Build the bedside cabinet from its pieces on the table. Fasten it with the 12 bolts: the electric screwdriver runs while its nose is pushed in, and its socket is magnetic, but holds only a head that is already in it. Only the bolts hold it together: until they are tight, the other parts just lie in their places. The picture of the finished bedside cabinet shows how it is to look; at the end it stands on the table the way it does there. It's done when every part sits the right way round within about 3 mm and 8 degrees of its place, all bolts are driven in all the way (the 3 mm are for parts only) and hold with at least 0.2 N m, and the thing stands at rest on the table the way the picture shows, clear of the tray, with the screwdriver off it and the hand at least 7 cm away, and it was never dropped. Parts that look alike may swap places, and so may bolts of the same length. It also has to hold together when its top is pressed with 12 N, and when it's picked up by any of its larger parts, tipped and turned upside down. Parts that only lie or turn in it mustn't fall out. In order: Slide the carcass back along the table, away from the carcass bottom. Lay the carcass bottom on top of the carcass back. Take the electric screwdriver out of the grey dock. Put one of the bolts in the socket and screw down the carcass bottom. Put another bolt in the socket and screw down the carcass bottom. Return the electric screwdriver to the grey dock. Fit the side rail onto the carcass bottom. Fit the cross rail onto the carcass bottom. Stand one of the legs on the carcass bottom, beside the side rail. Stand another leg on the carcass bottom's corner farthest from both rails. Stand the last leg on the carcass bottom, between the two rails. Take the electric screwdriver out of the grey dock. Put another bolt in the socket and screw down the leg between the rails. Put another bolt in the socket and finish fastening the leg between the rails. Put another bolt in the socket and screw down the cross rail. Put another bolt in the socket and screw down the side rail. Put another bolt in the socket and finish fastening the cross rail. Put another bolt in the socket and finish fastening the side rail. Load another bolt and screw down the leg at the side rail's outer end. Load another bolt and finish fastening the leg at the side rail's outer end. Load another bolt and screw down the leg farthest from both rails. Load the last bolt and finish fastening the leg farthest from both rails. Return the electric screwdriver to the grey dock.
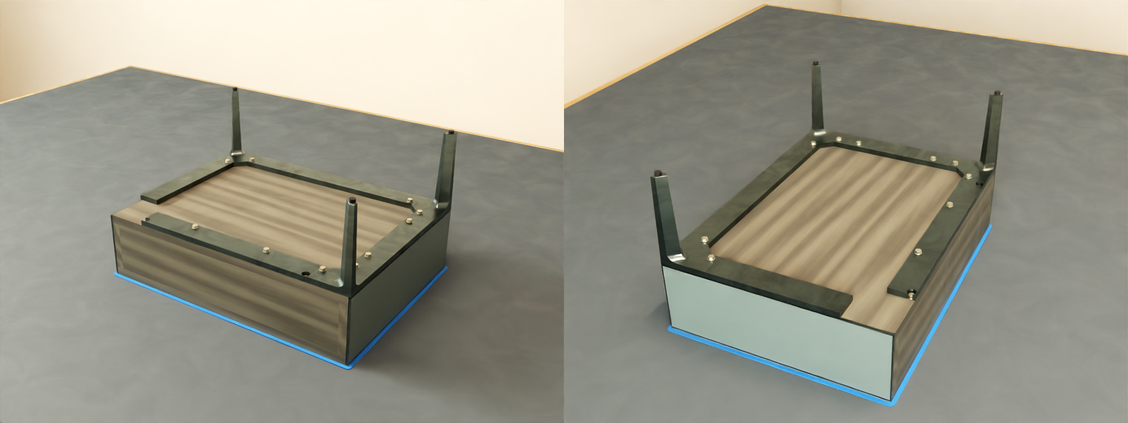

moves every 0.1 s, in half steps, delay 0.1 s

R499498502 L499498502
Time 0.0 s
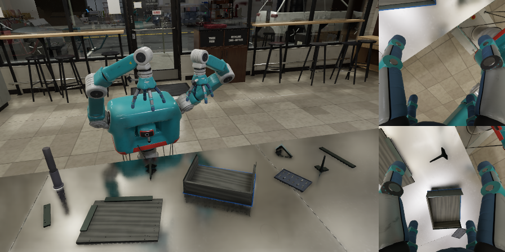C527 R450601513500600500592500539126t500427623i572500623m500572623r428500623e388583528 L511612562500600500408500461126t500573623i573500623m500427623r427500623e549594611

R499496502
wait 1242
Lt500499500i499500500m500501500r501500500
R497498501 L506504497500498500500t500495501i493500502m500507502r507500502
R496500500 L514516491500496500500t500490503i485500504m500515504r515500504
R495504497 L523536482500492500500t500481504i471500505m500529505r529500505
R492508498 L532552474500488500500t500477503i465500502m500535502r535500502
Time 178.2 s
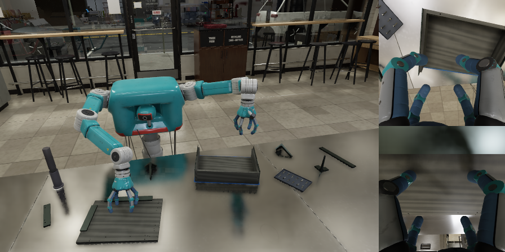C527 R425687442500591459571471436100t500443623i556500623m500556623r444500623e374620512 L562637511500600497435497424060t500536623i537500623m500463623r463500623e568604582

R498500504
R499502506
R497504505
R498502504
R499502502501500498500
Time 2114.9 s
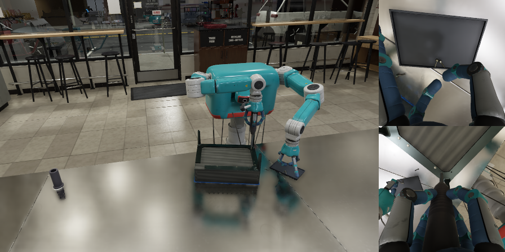C527 R577638530501600501518498598025t500481622i518500622m500520622r481500622e505591538 L617685503499600500600501509008t500511611i596500609m500490611r404500609e660611558

R499500502i467502476m497464473r534502475
R500502500500500500500i467502476m497464473r534502475
R499494502i467502477m497464473r534502476
Ri467502477m497464473r534502476
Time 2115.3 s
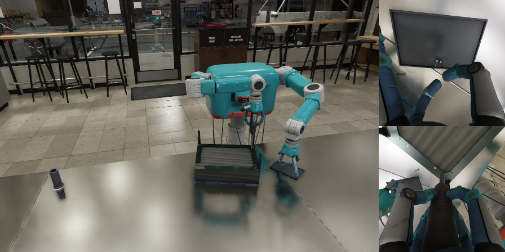C527 R577639530501600502518498598025t500481622i518500622m500520622r481500622e505592538 L617685503499600500600501509008t500511611i596500609m500490611r404500609e660612558

Ri467502477m497464473r534502476
Ri467502477m497464473r534502476
Ri467502477m497464473r534502476
Ri467502477m497464473r534502476
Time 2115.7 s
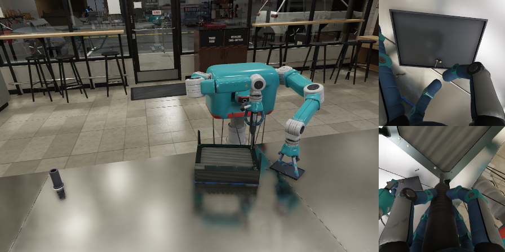C527 R577638530501600502518498598025t500481622i518500622m500520622r481500622e504591538 L617685503499600500600501509008t500511611i596500609m500490611r404500609e660611558

Ri467502477m497464473r534502476
Ri467502477m497464473r534502476
Ri467502477m497464473r534502476
Ri467502477m497464473r534502476
Ri467502477m497464473r534502476
R500492500i467502477m497464473r534502476
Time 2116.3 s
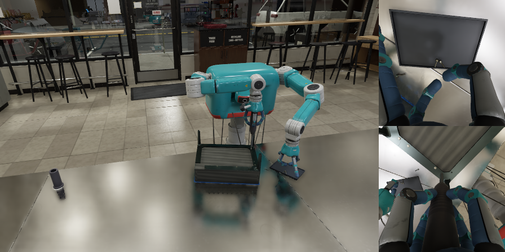C527 R577638530501600502518498598025t500481622i518500622m500519622r481500622e504591538 L617685503499600500600501509008t500511611i596500609m500490611r404500609e660611558

R500488500i467502477m497464473r534502476
R502486501i467502477m497464473r534502476
Ri467502477m497464473r534502476
R501492503i467502477m497464473r534502476
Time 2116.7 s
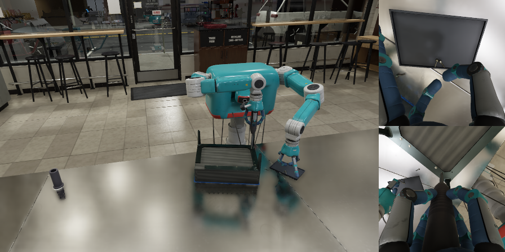C527 R577637529501600502518498598025t500481622i518500622m500519622r481500622e505591538 L617685503499600500600501509008t500511611i596500609m500490611r404500609e660611558

Ri467502477m497464473r534502476
Ri467502477m497464473r534502476
Ri467502477m497464473r534502476
Ri467502477m497464473r534502476
Ri467502477m497464473r534502476
Ri467502477m497464473r534502476
Ri467502477m497464473r534502476
Ri467502477m497464473r534502476
Ri467502477m497464473r534502476
Ri467502477m497464473r534502476
Ri467502477m497464473r534502476
Ri467502477m497464473r534502476
